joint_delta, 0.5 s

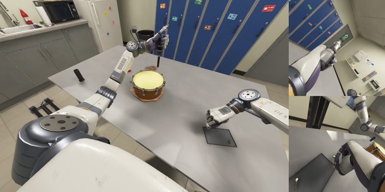R joints 80 32 -95 68 -46 92 81, 496 -137 54, -25 6 -97, -67 71 22, 0, tips 19 40 105, 19 53 107, 6 45 63, -10 43 56, -22 42 51. L joints 48 33 -9 76 109 -49 29, 694 233 370, 8 -99 10, -98 -9 -16, 0, tips 66 -95 80, 21 -37 70, 5 -35 68, -12 -33 66, -27 -37 69. Torso joints 607. Base. Head 32 48. Camera 118 43 557, 57 36 -74, 54 -84 0

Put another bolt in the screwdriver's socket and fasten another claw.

R460415530317648557638501t501512492i503487490m500500500r499500499l500500500 L493563370757225693884500t498499500i500499497m500498494r500497495l500499497 T502 B500500500
